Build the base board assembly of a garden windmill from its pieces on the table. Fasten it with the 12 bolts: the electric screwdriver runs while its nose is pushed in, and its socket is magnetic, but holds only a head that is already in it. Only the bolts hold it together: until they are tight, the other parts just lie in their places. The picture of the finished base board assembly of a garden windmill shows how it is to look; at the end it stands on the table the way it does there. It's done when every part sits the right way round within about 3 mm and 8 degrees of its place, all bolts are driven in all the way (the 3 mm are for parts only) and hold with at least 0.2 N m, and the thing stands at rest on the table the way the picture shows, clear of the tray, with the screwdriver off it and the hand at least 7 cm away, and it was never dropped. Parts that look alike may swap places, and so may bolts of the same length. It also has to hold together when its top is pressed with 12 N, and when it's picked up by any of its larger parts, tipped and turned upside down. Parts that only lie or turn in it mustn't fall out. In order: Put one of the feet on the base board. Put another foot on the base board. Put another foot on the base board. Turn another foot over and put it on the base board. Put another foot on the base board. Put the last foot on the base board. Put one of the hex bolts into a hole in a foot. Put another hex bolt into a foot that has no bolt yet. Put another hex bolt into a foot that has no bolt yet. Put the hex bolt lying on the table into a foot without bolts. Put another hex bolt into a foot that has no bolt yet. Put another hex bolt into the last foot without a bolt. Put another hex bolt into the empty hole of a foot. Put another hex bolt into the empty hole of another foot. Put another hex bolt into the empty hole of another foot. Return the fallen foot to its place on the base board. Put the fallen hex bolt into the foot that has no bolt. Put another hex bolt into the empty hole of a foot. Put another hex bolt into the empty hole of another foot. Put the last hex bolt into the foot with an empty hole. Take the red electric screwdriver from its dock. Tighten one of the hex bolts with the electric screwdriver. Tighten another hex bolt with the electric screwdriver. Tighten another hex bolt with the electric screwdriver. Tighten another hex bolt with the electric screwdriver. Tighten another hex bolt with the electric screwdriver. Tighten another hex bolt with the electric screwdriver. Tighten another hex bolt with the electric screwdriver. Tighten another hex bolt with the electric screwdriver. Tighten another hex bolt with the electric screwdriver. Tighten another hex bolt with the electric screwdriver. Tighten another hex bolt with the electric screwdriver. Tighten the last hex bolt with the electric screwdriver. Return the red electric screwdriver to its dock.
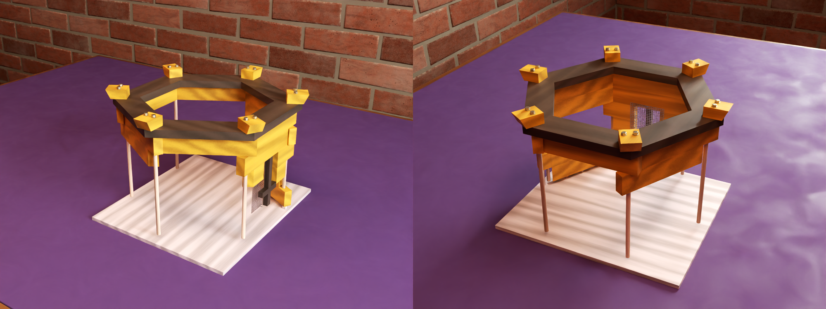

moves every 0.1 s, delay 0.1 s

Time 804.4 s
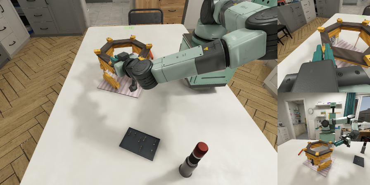C546 R474588386444528578579489560010e580539337

R513507480497495483510
R513509479497494483500
R513510479497494483500
R513510479497494484500
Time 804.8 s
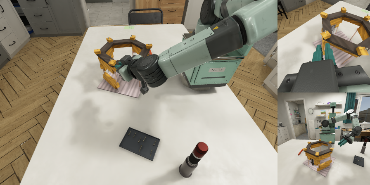C546 R480592377447546571568473568018e580523340

R513511479498493484500
R512512479498493483500
R512512479498493483500
R513512478498492483500
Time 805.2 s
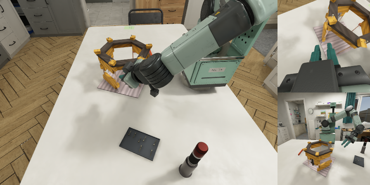C546 R485596368453561564552460575020e577513345

R513513478498492484500
R513514478498492484500
R512514479498492483500
R511513480498492484500
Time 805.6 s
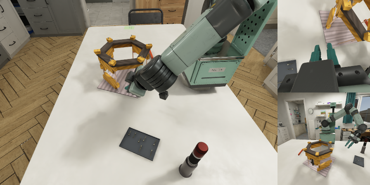C546 R492603357464574556528451583020e570507349

R512513480498492484500
R514513480498491484500
R514514481498491484500
R513515480498491484500
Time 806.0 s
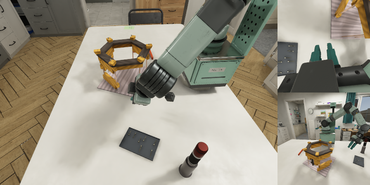C546 R497608349474582551508450586020e565506352

R513515481498491484500
R513515481499491484500
R512516481499491484500
R512516481498491484500
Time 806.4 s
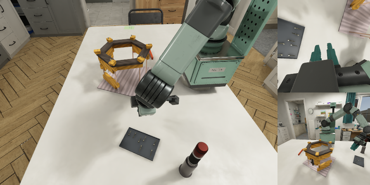C546 R502614340488588546484452586020e557508353

R512517482498490484500
R511516482498490485500
R511516482498491485500
R511515483498491485500
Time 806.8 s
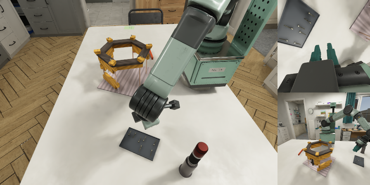C546 R507622332502590543460462583020e549515353

R511515484498491485500
R510516484498491484500
R509516484498491485500
R510517485498490485500
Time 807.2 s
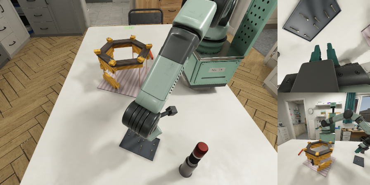C546 R512628325518589542442475577020e542526352

R510517487498491485500
R509516489499492485500
R507514492499493487500
R505512495499494490500
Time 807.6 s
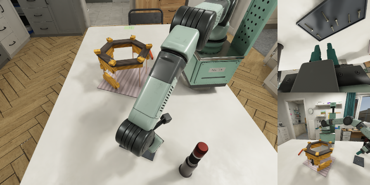C546 R516636319533584543427494568020e536545352

R504510497499495493500
R503509498499497496500
R502507499
R501503500500500499500
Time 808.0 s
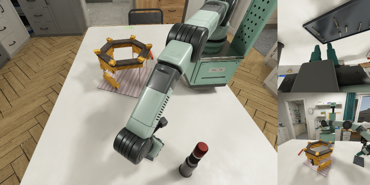C546 R517640318537582544423500564020e536552352

hold
R500500500
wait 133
R500500500500500500491
R499502501
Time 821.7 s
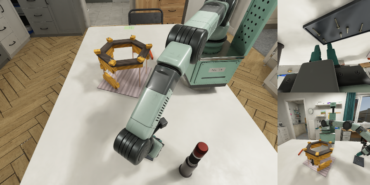C546 R518640318537582544423500564020e536553352

R498506502
R499508502
R500508502
R499506501
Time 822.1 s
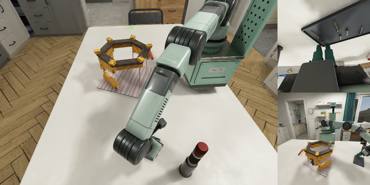C546 R517642318537582544423500564011e535555352

R497502501
R498500501
R499501501
R500502501
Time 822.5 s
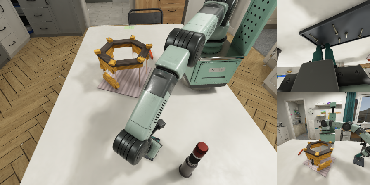C546 R517643319537582544423500564011e535556352

R500503500
R500503500
hold
R500501500500500500489
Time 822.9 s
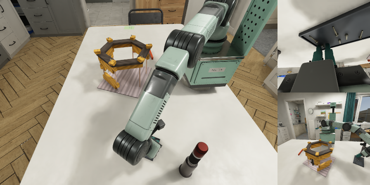C546 R516644319537582544423500564011e535557352

hold
hold
hold
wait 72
R500495500
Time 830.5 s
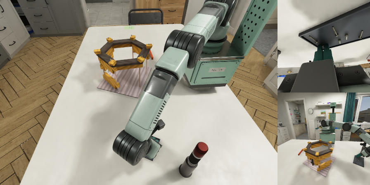C546 R516644319537582544423500564006e535558353

R500487501
R498476502498500499500
R496466504495500498500
R492461509490500496500
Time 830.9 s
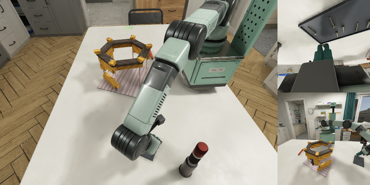C546 R516637320538583542423502564006e534551353

R489460515486499494500
R486462520484499494500
R483463523483499495500
R482466526483498495500
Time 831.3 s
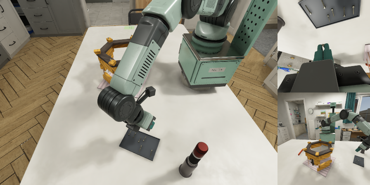C546 R511620327543587524424522561006e528525364

R481467529483498496500
R480470531483498497500
R478471533482498498500
R478474534482498499500
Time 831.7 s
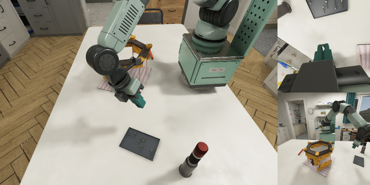C546 R502606340547588501423540550006e521507383

R479476535483497500500
R477477537483497501500
R477479536483497502500
R476479537483497503500
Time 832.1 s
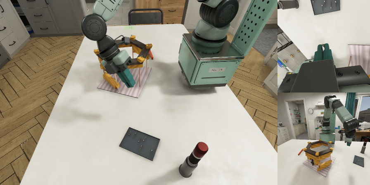C546 R491594358546586477420551532006e518496410

R476480535483497503500
R474481537484497504500
R474482539484497506500
R473484539485497507500
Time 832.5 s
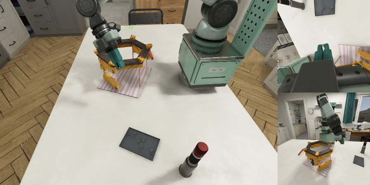C546 R481586373542582460416551517006e518494424

R472487539486496507500
R471489539486496508500
R470489541486497509500
R471492541487497509500
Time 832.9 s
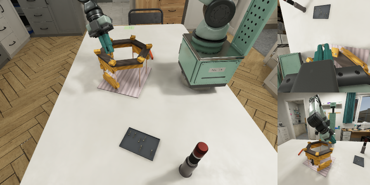C546 R469580390535576445410543502006e517495440

R470495543487497510500
R471498542488497511500
R471501542489496512500
R474508537489496512500
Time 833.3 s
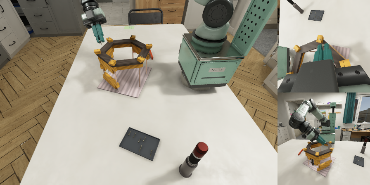C546 R456578410526570433404526490006e515503454

R479515532490497512500
R486520523493498509500
R492523515496498506500
R496520506
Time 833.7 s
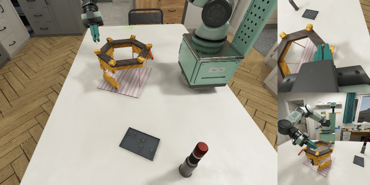C546 R448585422519564426402509483006e513515465

R499514501500500501500
R500509499
hold
hold
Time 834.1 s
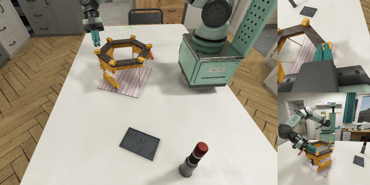C546 R447591423518564425402508483006e511520466

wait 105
R500501501
R499502501
R499502501
R499502500
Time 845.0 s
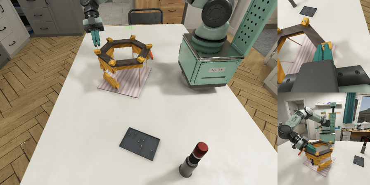C546 R447591423518564425402508483006e511521466

R499502500
R500502500
R500502500
hold
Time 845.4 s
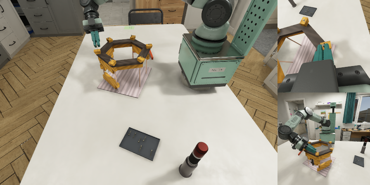C546 R447592423518564425402508483006e511521466

R499501500
R500502500
hold
R500500500
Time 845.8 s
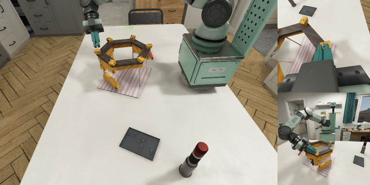C546 R447592423518564425402508483006e511522466

hold
hold
hold
hold
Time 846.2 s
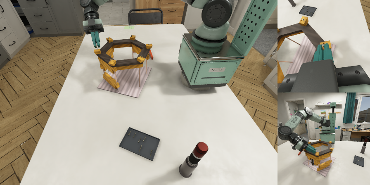C546 R447593423518564425402508483006e511522466

hold
hold
hold
hold
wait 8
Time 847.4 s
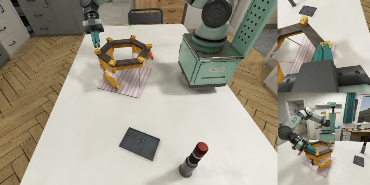C546 R447592423518564425402508483006e511522466

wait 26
R501500500
R501501499
hold
R500501500
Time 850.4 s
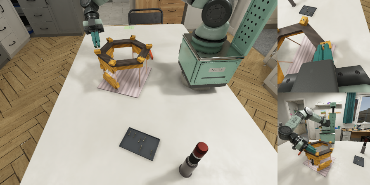C546 R447593423518564425402508483006e511521466

hold
R500501500
R500502500
R500503500
R500504500
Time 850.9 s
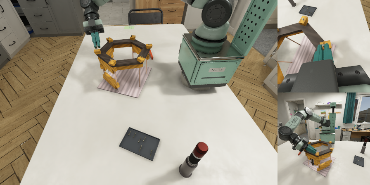C546 R447593423518564425402508483006e511522466

R500505500
R500504500
hold
R499501500
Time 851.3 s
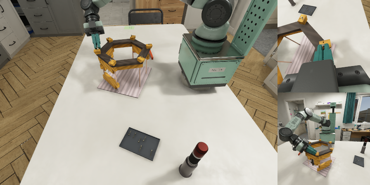C546 R447595423518564425402508483006e510523466

hold
R500500500
hold
hold
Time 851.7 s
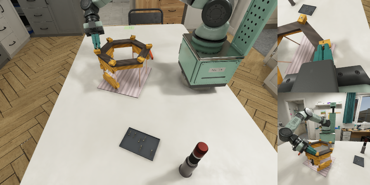C546 R447595423518564425402508483006e510523466

hold
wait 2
R500500500500500500515
R500500500500500500505
hold
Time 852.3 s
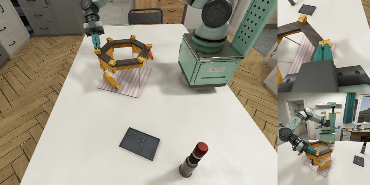C546 R447595423518564425402508483013e510523466

hold
hold
hold
hold
